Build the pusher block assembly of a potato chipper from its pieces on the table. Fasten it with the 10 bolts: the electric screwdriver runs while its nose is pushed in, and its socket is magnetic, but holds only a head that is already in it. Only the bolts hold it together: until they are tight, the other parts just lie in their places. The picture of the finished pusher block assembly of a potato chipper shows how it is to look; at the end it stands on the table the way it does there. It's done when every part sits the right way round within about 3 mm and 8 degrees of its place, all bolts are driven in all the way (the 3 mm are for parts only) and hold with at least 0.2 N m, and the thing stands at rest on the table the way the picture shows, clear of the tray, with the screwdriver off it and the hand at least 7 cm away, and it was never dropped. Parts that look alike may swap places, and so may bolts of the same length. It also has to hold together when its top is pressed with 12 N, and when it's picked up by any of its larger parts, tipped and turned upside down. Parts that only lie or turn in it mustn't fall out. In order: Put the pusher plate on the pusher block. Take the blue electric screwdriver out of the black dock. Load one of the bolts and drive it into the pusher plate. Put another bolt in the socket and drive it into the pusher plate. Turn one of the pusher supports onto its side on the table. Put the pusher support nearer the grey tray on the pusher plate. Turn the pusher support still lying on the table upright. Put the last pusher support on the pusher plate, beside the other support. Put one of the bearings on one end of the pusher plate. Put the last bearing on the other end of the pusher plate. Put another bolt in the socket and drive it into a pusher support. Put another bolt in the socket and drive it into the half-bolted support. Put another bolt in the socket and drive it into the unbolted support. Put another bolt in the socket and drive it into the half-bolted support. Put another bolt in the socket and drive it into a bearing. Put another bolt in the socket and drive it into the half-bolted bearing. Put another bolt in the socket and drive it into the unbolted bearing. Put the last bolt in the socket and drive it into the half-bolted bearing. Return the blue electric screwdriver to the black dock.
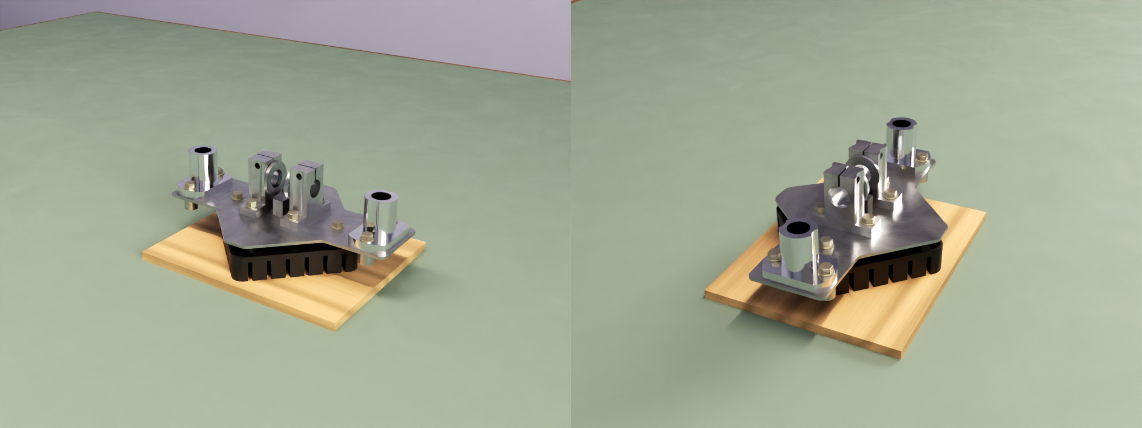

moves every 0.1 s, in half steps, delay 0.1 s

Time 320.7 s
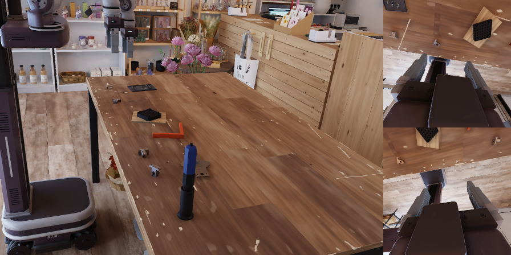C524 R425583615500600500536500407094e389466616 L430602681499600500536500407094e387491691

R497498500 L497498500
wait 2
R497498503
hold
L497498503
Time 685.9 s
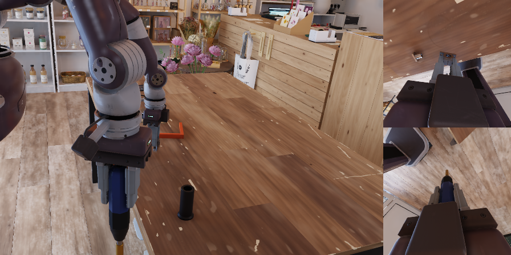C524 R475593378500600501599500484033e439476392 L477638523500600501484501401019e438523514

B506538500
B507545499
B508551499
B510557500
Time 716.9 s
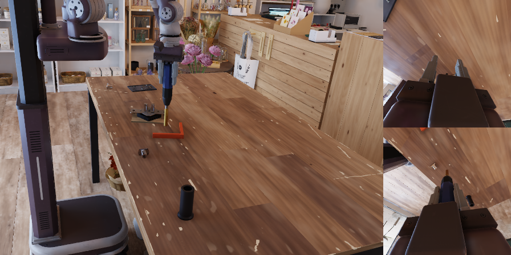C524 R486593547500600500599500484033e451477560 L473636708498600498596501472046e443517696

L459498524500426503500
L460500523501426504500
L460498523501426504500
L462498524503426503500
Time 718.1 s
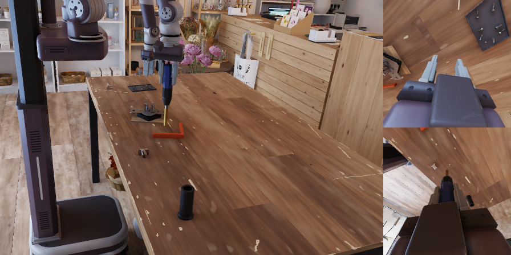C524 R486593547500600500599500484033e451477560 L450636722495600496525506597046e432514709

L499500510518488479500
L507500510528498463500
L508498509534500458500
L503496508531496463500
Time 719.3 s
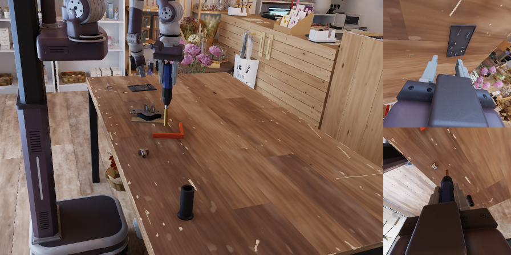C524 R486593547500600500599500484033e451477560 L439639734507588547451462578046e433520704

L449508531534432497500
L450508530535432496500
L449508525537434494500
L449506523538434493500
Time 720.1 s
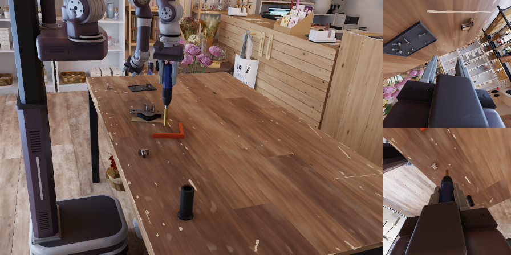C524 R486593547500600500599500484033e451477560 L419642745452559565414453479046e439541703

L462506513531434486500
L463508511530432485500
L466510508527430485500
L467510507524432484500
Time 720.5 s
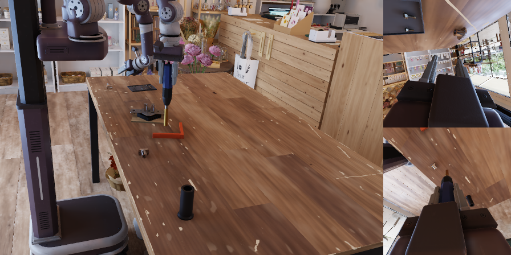C524 R486593547500600500599500484033e451477560 L411644747429552547433471431046e436549709

L469510506523430483500
L472510503520430483500
L473510501517430483500
L475512503516430482500
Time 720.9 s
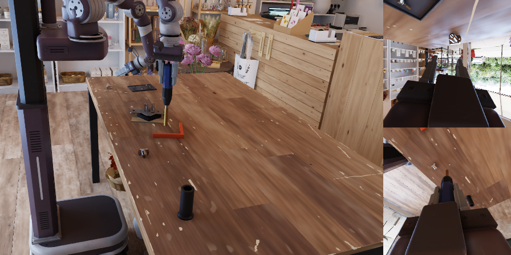C524 R486593547500600500599500484033e451477560 L406647748419556515475490404046e429553718

L477518503511434483500
L484524501509446486500
L490528499506464492500
L493528499503480494500
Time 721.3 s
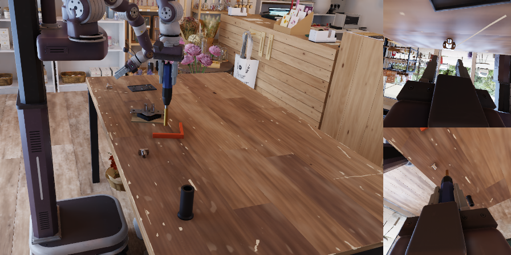C524 R486593547500600500599500484033e451477560 L402651749425565485519499402046e421559725

L497526497
L499522499
hold
hold
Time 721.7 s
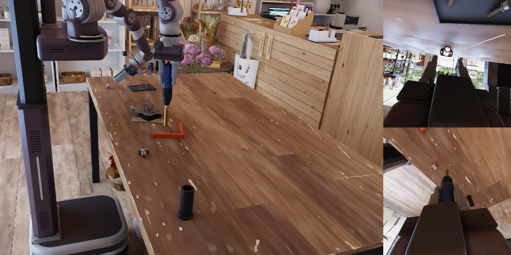C524 R486593547500600500599500484033e451477560 L402656748427566481524499403046e419565724

hold
hold
hold
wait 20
L499500499500500500487
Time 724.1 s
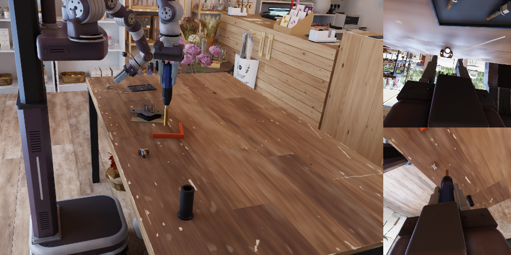C524 R486593547500600500599500484033e451477560 L402656748427566481524499403046e419564724

L494502497
L492504497
L487510499501500501500
L482518499
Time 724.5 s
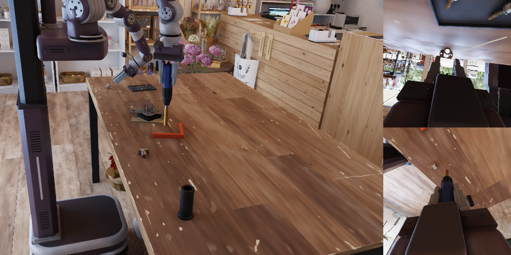C524 R486593547500600500599500484033e451477560 L400658748427566482524500403033e419566724

L480522497500502500500
L482522496500502500500
L482518496
L483514497
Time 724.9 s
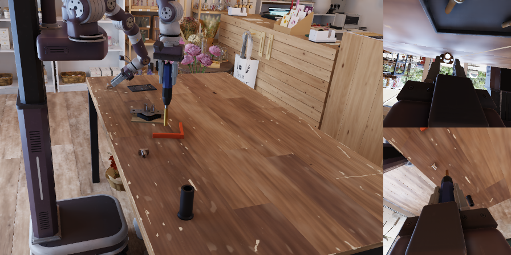C524 R486593547500600500599500484033e451477560 L397663747426565482523500403033e417570724

L489508497
L493504499
hold
hold
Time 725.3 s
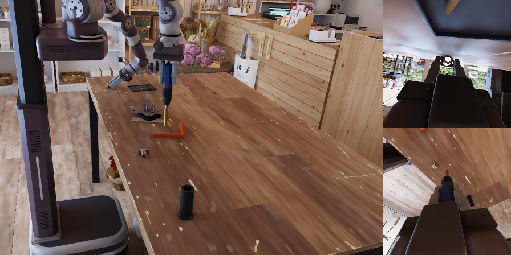C524 R486593547500600500599500484033e451477560 L395664747426565482523500403033e416571724

hold
hold
L499498499500500500467
hold
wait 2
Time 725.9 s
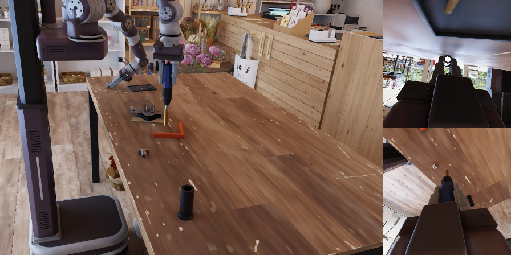C524 R486593547500600500599500484033e451477560 L395664747426565482523500403018e416571724

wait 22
L499490499
L499480499
L500464497499504501500
L501452496497508503500
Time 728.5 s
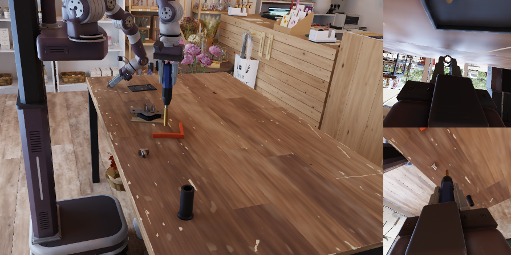C524 R486593547500600500599500484033e451477560 L395660747426565483522500402018e417565725

L504452490490520504500
L509460483482534510500
L514472477475548514500
L520482475469558517500
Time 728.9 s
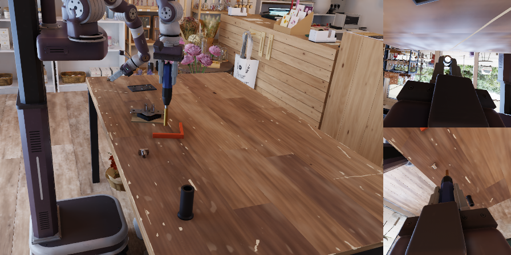C524 R486593547500600500599500484033e451477560 L397652744420559495498488401018e424557722

L521486473466564520500
L523488472465566524500
L526490475466566525500
L527490476466566525500
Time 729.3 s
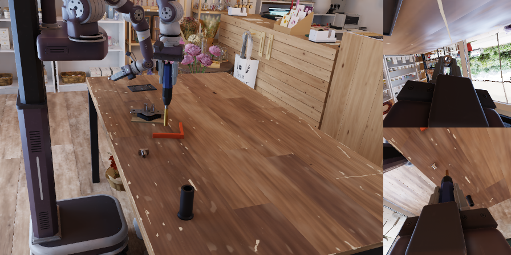C524 R486593547500600500599500484033e451477560 L403650739415547521458461418018e434558711

L527490473466564528500
L528492472467564530500
L527494470467562532500
L528492472469562534500
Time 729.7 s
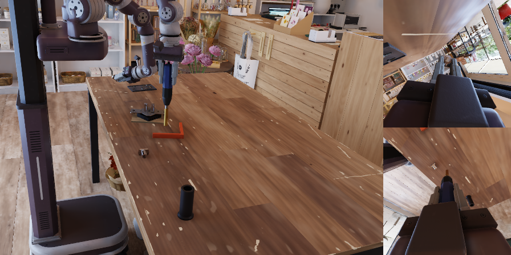C524 R486593547500600500599500484033e451477560 L409648733423538550439433457018e441559697

L528492472472562537500
L531492472473562538500
L531492472474560540500e524502434
L534494472476560541500
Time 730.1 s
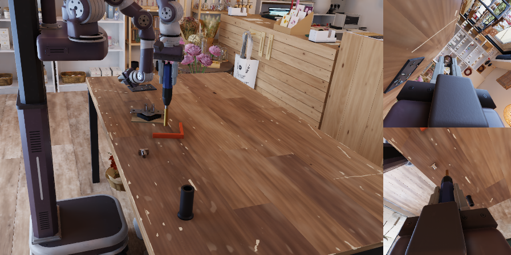C524 R486593547500600500599500484033e451477560 L416647727442532575452412500018e447559682

L535494470477560542500
L537492469479560544500
L537494469482558544500
L535496468483558545500
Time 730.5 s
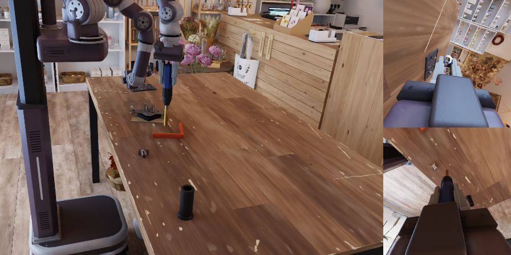C524 R486593547500600500599500484033e450477560 L424645720469531590489405529018e449559668

L537498463486560548500
L538498462487560547500
L540498460489560548500
L540498458490560547500
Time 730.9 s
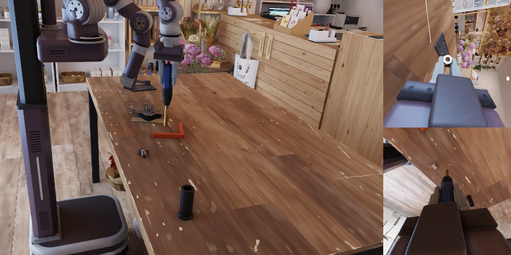C524 R486593547500600500599500484033e450477560 L433645712500535594537413533018e448558655

L540498452493560547500
L541498448494560548500
L544496445497562548500
L547496442498562547500
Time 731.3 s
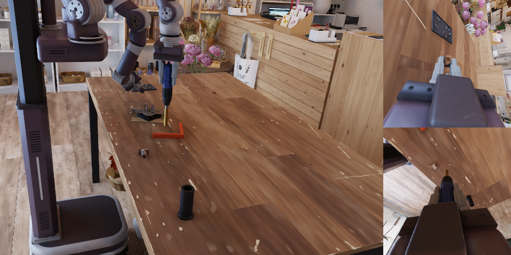C524 R486593547500600500599500484033e450477560 L442645700527544586575435510018e446554644

L548498438498562544500
L547500436500564542500
L548498432503566540500
L550494428503568537500
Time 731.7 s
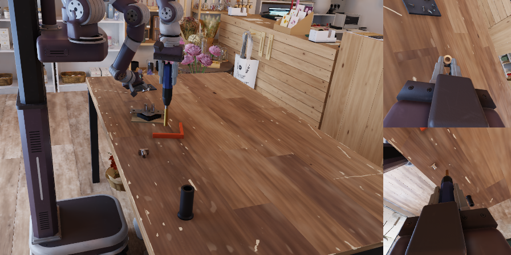C524 R486593547500600500599500484033e450477560 L452645686548556568587462469018e445548639

L550494425506570534500
L550494425507572530500
L552494425510572524500
L554490424511574520500e517472511
